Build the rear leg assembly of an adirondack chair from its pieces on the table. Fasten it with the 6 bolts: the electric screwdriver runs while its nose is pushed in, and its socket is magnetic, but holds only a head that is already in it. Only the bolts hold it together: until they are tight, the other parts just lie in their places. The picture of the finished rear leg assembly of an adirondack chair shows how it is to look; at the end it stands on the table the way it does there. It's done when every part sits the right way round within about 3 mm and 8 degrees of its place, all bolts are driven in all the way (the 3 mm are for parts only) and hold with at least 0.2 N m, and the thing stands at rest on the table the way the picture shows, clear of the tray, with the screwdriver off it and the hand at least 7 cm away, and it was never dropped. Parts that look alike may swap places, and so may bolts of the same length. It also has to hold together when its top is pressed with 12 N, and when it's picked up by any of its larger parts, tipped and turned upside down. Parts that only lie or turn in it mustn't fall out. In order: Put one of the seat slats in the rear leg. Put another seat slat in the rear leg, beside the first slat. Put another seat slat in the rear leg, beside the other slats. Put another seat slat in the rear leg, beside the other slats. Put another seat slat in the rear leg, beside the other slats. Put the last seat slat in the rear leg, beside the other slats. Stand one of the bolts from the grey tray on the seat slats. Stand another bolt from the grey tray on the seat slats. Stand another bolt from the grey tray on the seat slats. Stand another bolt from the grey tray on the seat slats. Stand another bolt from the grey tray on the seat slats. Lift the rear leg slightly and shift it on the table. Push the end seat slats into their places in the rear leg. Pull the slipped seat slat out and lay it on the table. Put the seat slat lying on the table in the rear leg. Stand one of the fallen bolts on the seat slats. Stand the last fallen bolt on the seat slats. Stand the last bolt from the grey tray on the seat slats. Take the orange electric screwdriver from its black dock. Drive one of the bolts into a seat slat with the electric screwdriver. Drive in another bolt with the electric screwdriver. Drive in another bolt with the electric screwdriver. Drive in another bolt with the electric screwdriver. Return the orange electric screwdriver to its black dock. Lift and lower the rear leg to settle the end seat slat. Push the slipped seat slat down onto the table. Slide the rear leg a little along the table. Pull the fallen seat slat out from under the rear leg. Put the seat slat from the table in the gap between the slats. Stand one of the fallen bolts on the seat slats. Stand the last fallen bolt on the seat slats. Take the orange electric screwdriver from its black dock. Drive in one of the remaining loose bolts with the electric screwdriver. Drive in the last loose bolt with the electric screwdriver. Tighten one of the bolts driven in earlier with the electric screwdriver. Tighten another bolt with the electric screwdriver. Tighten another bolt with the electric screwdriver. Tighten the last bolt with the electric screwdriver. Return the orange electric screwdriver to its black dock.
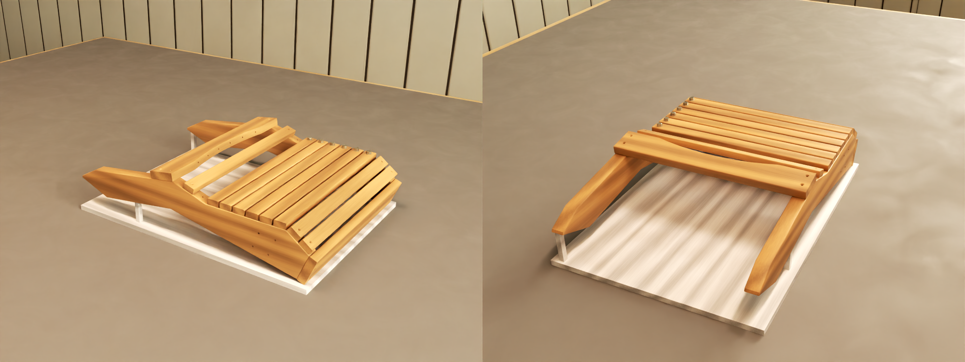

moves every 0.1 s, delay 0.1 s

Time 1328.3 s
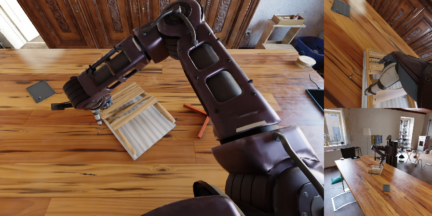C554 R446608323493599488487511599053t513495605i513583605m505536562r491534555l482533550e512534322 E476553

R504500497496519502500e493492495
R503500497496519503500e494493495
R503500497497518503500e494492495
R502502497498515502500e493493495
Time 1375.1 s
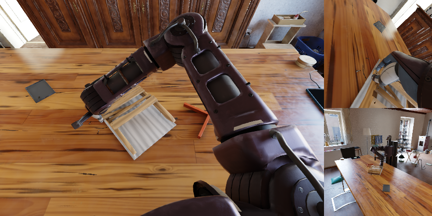C554 R443616322502600497428503570002t513529603i513551604m506536557r492533551l482533546e516541325 E476553

Rr500501498l500501498
Ri502490497m500501498
hold
Rr499501499l500501499
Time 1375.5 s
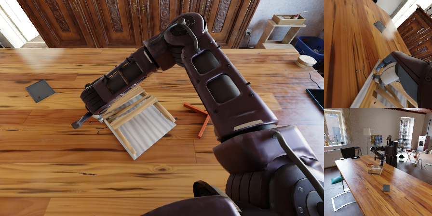C554 R443616322502600497428503570002t513530603i513552604m506537554r492534549l482534544e516541325 E476553

hold
hold
Rr500501499
Rt501510497
Rr500501499
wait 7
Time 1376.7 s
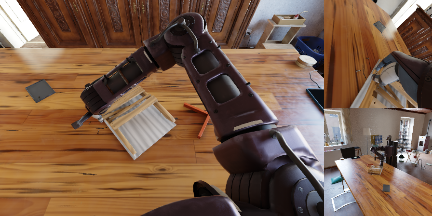C554 R443616322502600497428503570002t513530603i514552604m506537553r492536547l482535543e516541325 E476553

hold
hold
Ri501490497
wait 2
Rt501510497
hold
Rt501511497
Ri501489497
hold
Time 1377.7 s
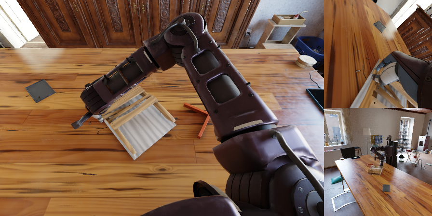C554 R443616322502600497428503570002t513530604i513552605m506537553r492536547l482535543e516541325 E476553

hold
Rt501510496i502488496m500501500
hold
hold
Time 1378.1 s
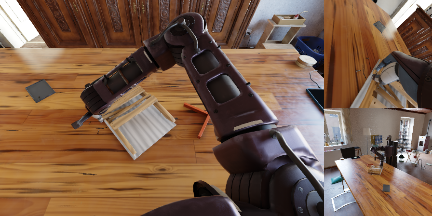C554 R443616322502600497428503570002t513530604i513552605m506538553r492536547l482535543e516541325 E476553

hold
Ri502489496
hold
hold
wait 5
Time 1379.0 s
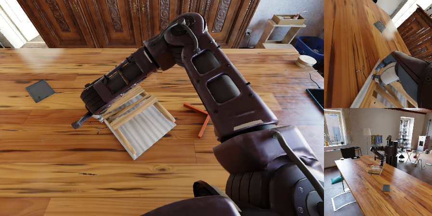C554 R443616322502600497428503570003t513530604i513551605m506538553r492536547l482535543e516541325 E476553

hold
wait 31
R500499499
R501498500501500501500
R501497500501501501500
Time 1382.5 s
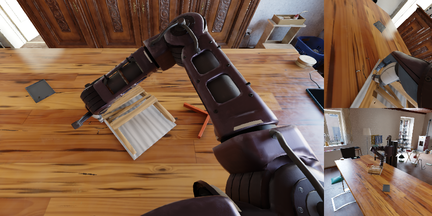C554 R443616322502600497428503570003t513530604i513551605m506538553r492536547l482535543e516541325 E476553

R501496500501502501500
R501495500501503501500
R502494500502502501500
R502493500502502501500
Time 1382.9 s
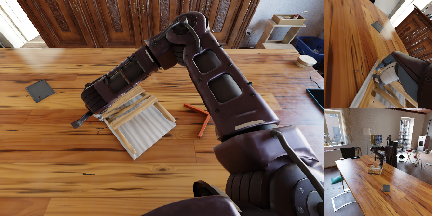C554 R443614322500600498430501572003t513530604i513551605m506538553r492536547l482535543e517541325 E476553

R502493500501502500500
R501493500501503500500
R502493500t502511496
R503492501501502501500
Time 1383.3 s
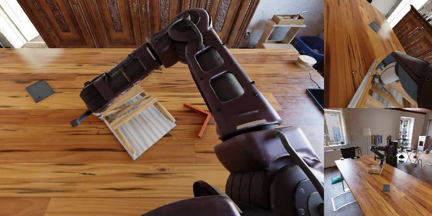C554 R444612323499600500432499574003t513530604i513551605m506538553r492536547l482535543e518539325 E476553

R504491502
R503490503t501511496
R503489503
R503489503
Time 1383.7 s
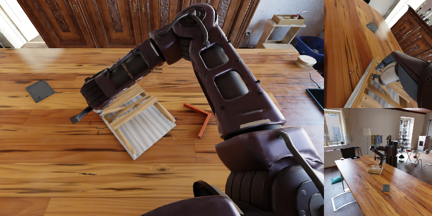C554 R445608324498600501433498575003t513530604i513552605m506538553r492536547l482535543e520537325 E476553

R504491503
R503493502
R502496500
hold
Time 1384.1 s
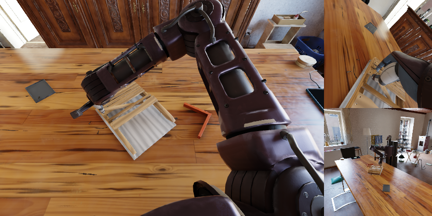C554 R447605325498600501433498575003t513530604i513552605m506538553r492536547l482535543e522535325 E476553

hold
hold
hold
hold
hold
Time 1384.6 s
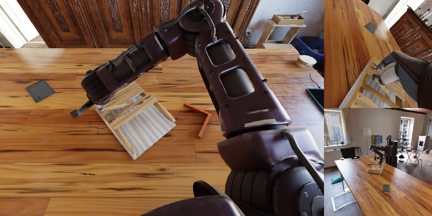C554 R447605325498600501433498575003t513530604i513552605m506538553r492536547l482535543e522535325 E476553

hold
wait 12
Rt500511496
hold
hold
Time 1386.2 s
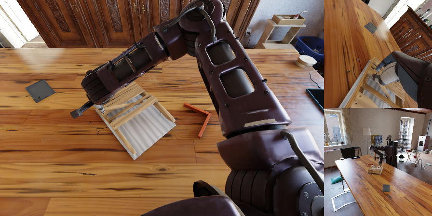C554 R447605325498600501433498574003t513530603i513552605m506538553r492536547l482535543e522535325 E476553

hold
hold
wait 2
Rt502511496
hold
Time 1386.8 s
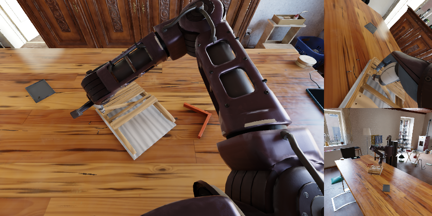C554 R447605325498600501433498574003t512530603i513552605m506538553r492536547l482535543e522535325 E476553

hold
hold
hold
hold
hold
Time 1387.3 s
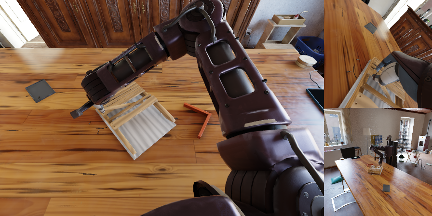C554 R447605325498600501433498574003t513530603i513552605m506538553r492536547l482535543e522535325 E476553

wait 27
R499499499
R500498499
R500495500
R501491500500499500500
R501488501
R502487501501499500500
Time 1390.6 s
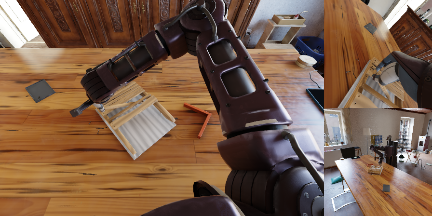C554 R447603326498600501433499574003t513530603i513552605m506538553r492536547l482535543e523534325 E476553

R503488502
R504488503500499500500
R505488505
R506489505
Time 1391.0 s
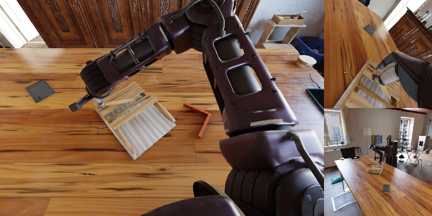C554 R448599327498600501432498573003t513530603i513552605m506538553r492536547l482535543e526531325 E476553

R507490505
R507490505e508491499
R507490505
R507491506
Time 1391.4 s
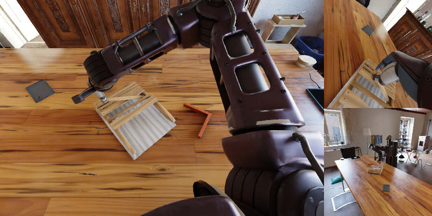C554 R451595329498600501432498573003t513530603i513552605m506538553r492536547l482535543e530529325 E476553

R508491506
R507491506
R507491506
R507492506
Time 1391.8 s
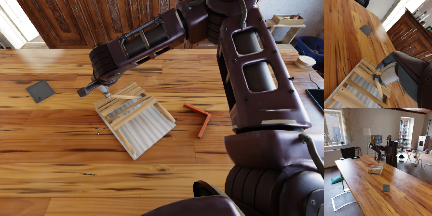C554 R454592332498600501432498573003t513530603i513552605m506538553r492536547l482535543e534527325 E476553

R508491506
R509492506
R509492506
R508494507
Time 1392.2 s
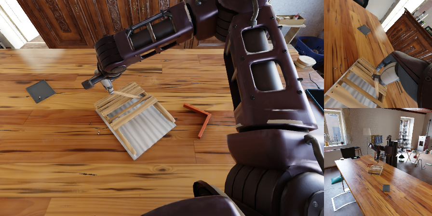C554 R457589335498600501432498573003t513530603i513552605m506538553r492536547l482535543e538526324 E476553

R508494507
R508494507
R509493507
R509493507
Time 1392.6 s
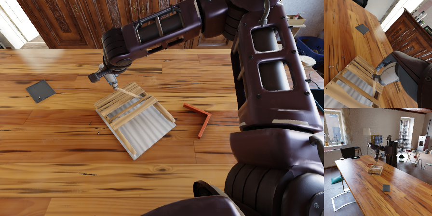C554 R461587338498600501432498573003t513530603i513552605m506538553r492536547l482535543e542525324 E476553

R510494508
R509495508e509496497
R509496509
R509496508
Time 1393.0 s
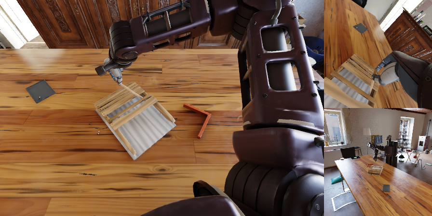C554 R465584341498600501432498573003t513530603i513552605m506538553r492536547l482535543e546525323 E476553

R509496508
R509496507
R509496507
R510496507
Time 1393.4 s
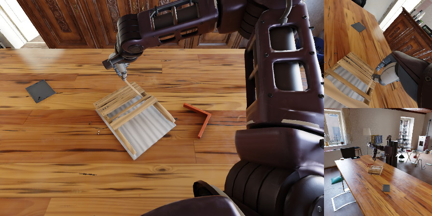C554 R468583345498600501432498573003t513530603i513552605m506538553r492536547l482535543e550524322 E476553

R510497508
R509498508
R509498507
R508498506
